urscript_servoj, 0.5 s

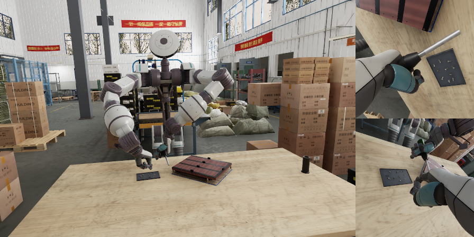R joints 89 25 -120 51 -40 80 52, 705 -198 98, -1 0 -100, -76 65 1, 0, tips 44 95 117, 40 136 150, 8 50 80. L joints 97 19 -130 105 -68 29 -11, 461 -144 110, -4 -88 -48, 42 -45 79, 0, tips 47 -75 129, 29 -49 82, 8 -49 82. Torso joints 567. Base. Camera 1887 -155 630, -97 13 -19, 14 99 -3
servoj([1.5453, 0.4328, -2.0910, 0.8965, -0.7007, 1.3918, 0.9102]) # right
rq_move(255) # right
set_thumb([0.044, 0.095, 0.117]) # right
set_index([0.040, 0.136, 0.150]) # right
set_middle([0.008, 0.050, 0.080]) # right
servoj([1.6925, 0.3229, -2.2669, 1.8300, -1.1820, 0.5123, -0.1936]) # left
rq_move(255) # left
set_thumb([0.047, -0.075, 0.129]) # left
set_index([0.029, -0.049, 0.082]) # left
set_middle([0.008, -0.049, 0.082]) # left
set_torso([0.567])
set_base([0.000, 0.000, 0.0000])

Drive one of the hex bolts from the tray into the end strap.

servoj([1.5466, 0.4348, -2.0911, 0.9010, -0.7014, 1.3893, 0.9112]) # right
set_index([0.040, 0.135, 0.150]) # right
servoj([1.6377, 0.1761, -2.1915, 1.8790, -1.5219, 0.8737, -0.2293]) # left
set_thumb([0.046, -0.078, 0.127]) # left
set_index([0.031, -0.058, 0.072]) # left
set_middle([0.008, -0.058, 0.074]) # left
set_base([0.000, 0.000, 0.0001])
